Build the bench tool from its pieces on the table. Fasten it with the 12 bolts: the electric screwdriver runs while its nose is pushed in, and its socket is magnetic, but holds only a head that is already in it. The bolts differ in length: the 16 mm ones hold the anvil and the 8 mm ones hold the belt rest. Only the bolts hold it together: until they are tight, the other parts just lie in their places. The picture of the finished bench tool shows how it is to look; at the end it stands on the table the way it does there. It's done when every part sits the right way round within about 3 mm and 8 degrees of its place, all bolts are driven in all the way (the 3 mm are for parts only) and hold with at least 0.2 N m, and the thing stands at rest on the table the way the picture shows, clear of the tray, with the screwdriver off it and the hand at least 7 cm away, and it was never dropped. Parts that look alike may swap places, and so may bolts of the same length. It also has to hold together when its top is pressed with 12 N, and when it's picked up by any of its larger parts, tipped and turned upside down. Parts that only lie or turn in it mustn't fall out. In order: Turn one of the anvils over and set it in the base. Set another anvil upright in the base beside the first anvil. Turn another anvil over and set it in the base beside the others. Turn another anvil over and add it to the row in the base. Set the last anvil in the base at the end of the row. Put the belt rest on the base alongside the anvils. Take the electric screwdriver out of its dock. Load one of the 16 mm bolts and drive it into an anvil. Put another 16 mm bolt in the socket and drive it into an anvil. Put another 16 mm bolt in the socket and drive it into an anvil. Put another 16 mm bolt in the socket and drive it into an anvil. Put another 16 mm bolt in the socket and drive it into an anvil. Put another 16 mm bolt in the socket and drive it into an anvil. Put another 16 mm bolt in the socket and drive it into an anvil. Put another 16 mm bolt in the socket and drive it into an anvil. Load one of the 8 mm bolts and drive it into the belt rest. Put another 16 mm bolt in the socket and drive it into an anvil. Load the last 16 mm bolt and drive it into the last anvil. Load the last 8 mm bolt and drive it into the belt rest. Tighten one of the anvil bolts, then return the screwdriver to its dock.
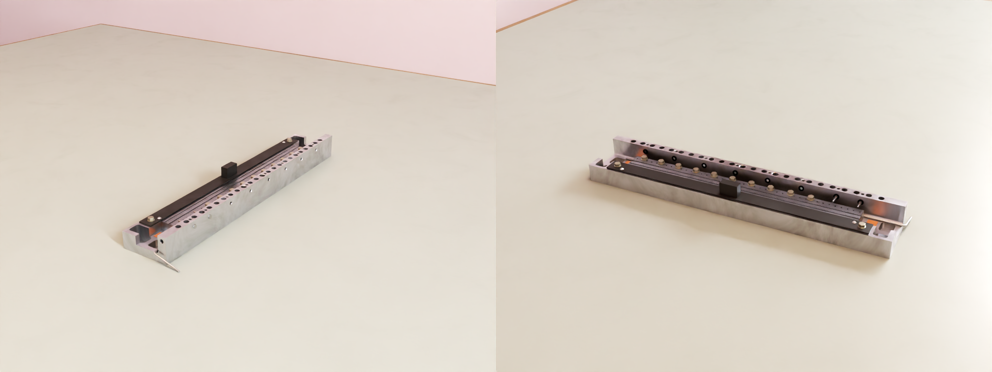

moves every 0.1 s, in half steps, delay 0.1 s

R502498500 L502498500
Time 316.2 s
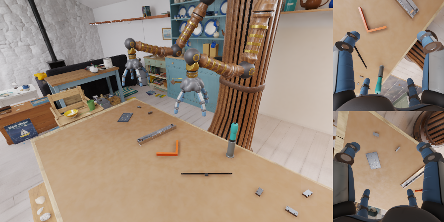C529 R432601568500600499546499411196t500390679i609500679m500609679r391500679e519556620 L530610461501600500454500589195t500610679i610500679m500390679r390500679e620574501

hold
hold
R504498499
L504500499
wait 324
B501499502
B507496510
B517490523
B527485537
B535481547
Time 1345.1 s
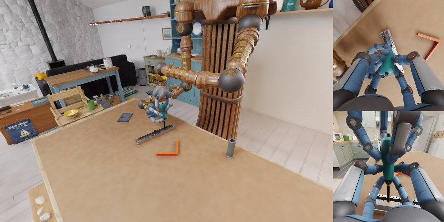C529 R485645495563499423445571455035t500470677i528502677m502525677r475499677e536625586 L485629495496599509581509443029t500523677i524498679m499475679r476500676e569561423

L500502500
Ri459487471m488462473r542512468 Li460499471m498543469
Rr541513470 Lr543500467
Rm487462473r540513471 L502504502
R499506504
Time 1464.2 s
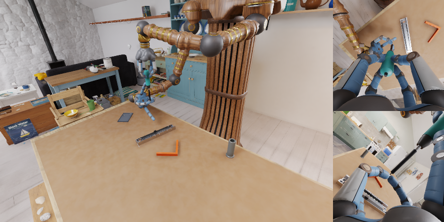C529 R462626515562483424422499437002t500489663i640500662m500510663r360500662e513617611 L463575516494599511585511449028t500523677i524496679m497475679r476502675e553525452

R502500502i504500497r496500497 Lt503473482
R499500506i502500498r497500497 Lt503473482
R496502509i503500497e485498507 Lt503473482
R493502514 Lt503473482
R491504516i504500496r499500499 Lt503473482
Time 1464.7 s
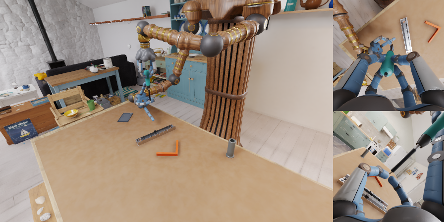C529 R461627517562483423422499437004t500488663i643500660m500512663r355500658e512617611 L463575516494599511585511449028t500523677i524496679m497475679r476502675e553525452

R483502524 Lt503473482
R478502531502500498500 L506498499t503473482
R483508534514498489500 L515510493t503473482
R499520533528494478500r499500500 L523524485500502500500t503473482r542496466e517514482
R516526519540492469500e506504511 L535538474t503473482
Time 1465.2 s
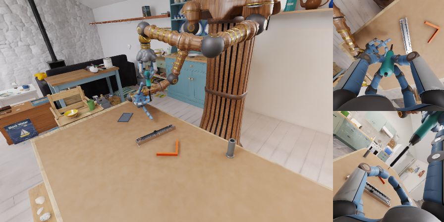C529 R456629524562484423423508437004t500488663i643500660m500512663r355500658e509616613 L464577515494599511585511448028t500523677i524496679m497475679r476502675e554526451

R532528506545492464500 L547548470500504500500t503473482
R536526498545494464500 L554558464502504500500t503473482
R534526497542496467500 L560570463502504498500t503473482
R526520499535498472500 L558568463500504498500t503473482
R523518501528498478500 L556568466500504498500t503473482e555542470
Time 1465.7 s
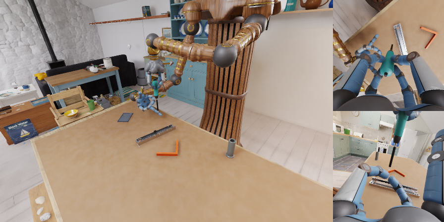C529 R463638526563496422437556446004t500488663i643500660m500512663r354500657e515619615 L477593506495599511583511446028t500523677i524496679m497475679r476502675e566536442

R519512502521498483500 L548564467500504500500t503473482
R515506501514498489500 L543558472t503473482
R510504500507500496500 L535552480t503473482
R504500499502500500500 L525546484t503473482e525524493
L516538490t503473482
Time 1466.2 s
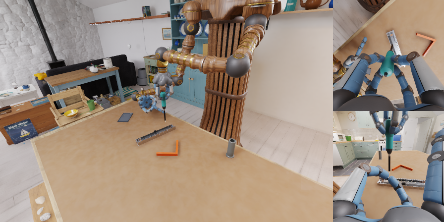C529 R467641526563500422445571456004t500488663i643500660m500512663r354500657e519620615 L488610499495599512582511444028t500523677i524496679m497475679r476502675e579547436

L511528494t503473482
L507526496t503473482
L506526499t503473482
L504520499t503473482
L504514499t503473482
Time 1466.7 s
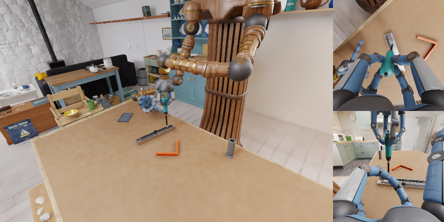C529 R467641526563500422445571455004t500488663i643500660m500512663r354500657e519620615 L490619498495599512582511444028t500523677i524496679m497475679r476502675e583552436

L504506499t503473483
Lt503473483
L502496502t503473482
Lt503473482
Lt503473482
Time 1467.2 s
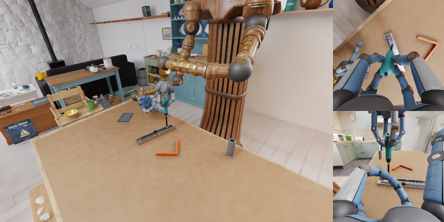C529 R467641526563500422445571455004t500488663i643500660m500512663r354500657e519620615 L490621498495599511582511444028t500523677i524496679m497475679r476502675e583554436

Lt503473483
Lt503473483
Lt503473483
Lt503473482i457502469
Lt503473483
Lt503473483
Lt503473483
Lt503473483
Lt503473483
Lt503473483
Lt503473483
Lt503473483
Lt503473483
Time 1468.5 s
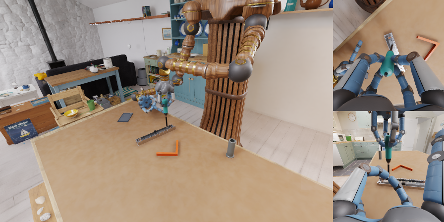C529 R467641526563500422445571455004t500488663i643500660m500512663r354500657e519620615 L490621498495599511582511444028t500523677i524496679m497475679r476502675e583554436

Lt503473483
Lt503473483
Lt503473483
Lt503473483
Lt503473483
Lt503473483
Lt503473483
Lt503473483
Lt503473483
Lt503473483
Lt503473483
Lt503473483
Lt503473483
Lt503473483
Lt503473483
Lt503473483r542497467
Lt503473483
Lt503473483
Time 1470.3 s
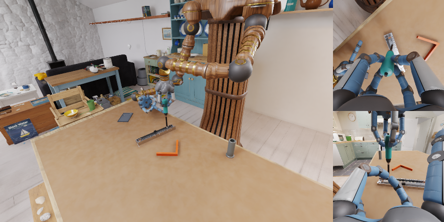C529 R467641526563500422445571455004t500488663i643500660m500512663r354500657e519620615 L490621498495599511582511444028t500523677i524496679m497475679r476502675e583554436

Lt503473482
L504500499t503473482
L504504499t503473483
L504506499t503473483
L504504499t503473483
L504502499t503473483e498496500
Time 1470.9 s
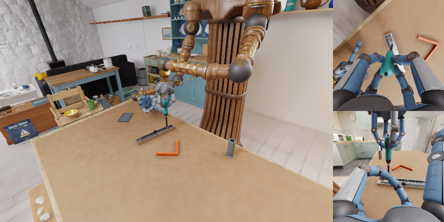C529 R467641526563500422445571455004t500488663i643500660m500512663r354500657e519620615 L490623498495599512582511444028t500523677i524496679m497475679r476502675e583554436

L504500499t503473483
L504500499t503473482
L504502499t503473483
L502500500t503473483
L502500500t503473483m501543470
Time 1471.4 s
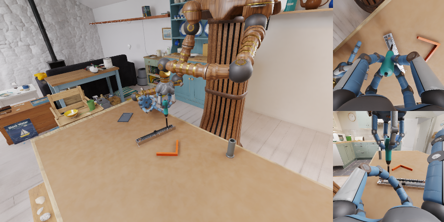C529 R467641526563500422445571455004t500488663i643500660m500512663r354500657e519620615 L490624497495599512582511444028t500523677i524496679m497475679r476502675e583554436

L502500500t503473483r542496467
L504500501t504473482i457502468
Lt504473482
Lt504473482
Lt504473483
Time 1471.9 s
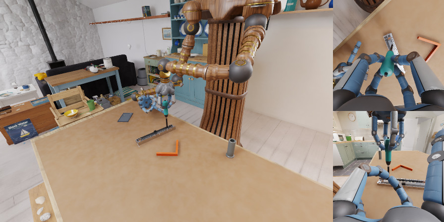C529 R467641526563500422445571455004t500488663i643500660m500512663r354500657e519620615 L490625498495599512582511444028t500523677i524496679m497475679r476502675e583555436

L502498500t504473483
Lt504473483
Lt504473482
Rt500493505i502500498m500507505r503500502 Lt504473482
Rt500468517i492500506m500532517r513500509 Lt504473483
Rt500436521i478500514m500560520r525500516 Lt504473483
Rt500424512i476500514m500582511r530500517 Lt504473483
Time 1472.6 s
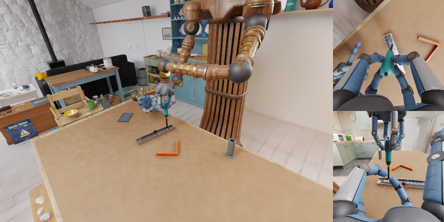C529 R467641526563500422445571455024t500478670i640500663m500521670r359500661e519620615 L490625498495599512582511444028t500523677i524496679m497475679r476502675e583555437

Rt500439499i483500508m500564500r524500512 Lt504473483
Rt500464494i488500503m500541494 Lt504473483
Lt504473483
Rt500494498 Lt504473483
Lt504473483
